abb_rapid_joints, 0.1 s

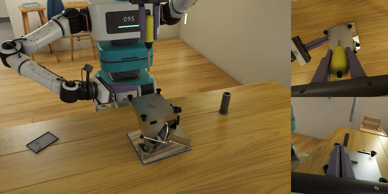R joints 73 54 -91 97 -18 58 -99, 396 -47 261, -24 95 -21, 97 25 0, 2. L joints 127 11 -88 78 -56 105 -107, 400 12 465, 1 0 -100, -1 100 0, 34. Torso joints 385. Base. Camera 1229 -258 753, -81 25 -53, 30 96 0
T_ROB_R: MoveAbsJ [72.8,54.4,-91.4,97.4,-17.9,58.0,-98.8], vmax, fine, tool0;
T_ROB_R: g_MoveTo 1.6;
T_ROB_L: MoveAbsJ [126.9,10.8,-88.1,78.0,-55.8,105.0,-107.0], vmax, fine, tool0;
T_ROB_L: g_MoveTo 33.8;
Set_torso [384.7];
Set_base [0.0,0.0,0.0];

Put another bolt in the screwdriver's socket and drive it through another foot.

T_ROB_R: MoveAbsJ [69.1,50.7,-88.7,97.4,-14.6,54.4,-101.1], vmax, fine, tool0;
T_ROB_R: g_MoveTo 0.0;
T_ROB_L: MoveAbsJ [127.0,10.7,-88.0,77.9,-55.8,105.0,-107.0], vmax, fine, tool0;
T_ROB_L: g_MoveTo 23.8;
Set_base [-0.1,0.0,0.0];
